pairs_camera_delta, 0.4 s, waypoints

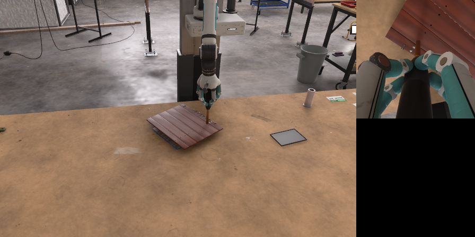R 147 -84 1355, 6 80 59, -36 -53 76, 27, tips 0 -20 146, 18 -12 146, 16 16 146, -9 21 145, -21 -2 145. Base. Camera 864, 0 -83 -56

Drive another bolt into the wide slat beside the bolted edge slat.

position x=+0 y=+4 z=+5 rotation rx=-0.1 ry=+0.1 rz=-0.4 grip=-14 thumb thumb_x=-2 thumb_y=+23 thumb_z=-14 index index_x=-28 index_y=+19 index_z=-21 middle middle_x=-22 middle_y=-26 middle_z=-23 ring ring_x=+17 ring_y=-29 ring_z=-23 little little_x=+33 little_y=+4 little_z=-24 | base forward=+0 left=+0 turn_left=+0.0
